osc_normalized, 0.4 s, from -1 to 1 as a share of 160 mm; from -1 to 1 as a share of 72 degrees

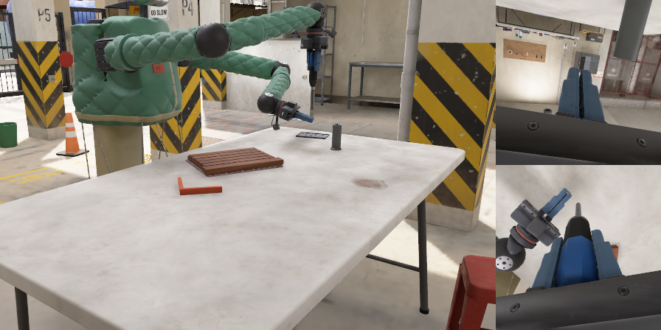R 819 96 355, 0 1 -100, 87 -50 0, 31. L 803 128 137, 96 -1 -27, 3 100 6, 2. Base. Camera 1387 -1719 470, -41 87 -27, 90 43 0

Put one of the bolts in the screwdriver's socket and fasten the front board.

[0.000, 0.000, 0.000, 0.000, 0.000, 0.000, 1.00, 0.043, -0.164, 0.115, -0.042, -0.080, 0.008, 0.99, 0.000, 0.000, 0.000]
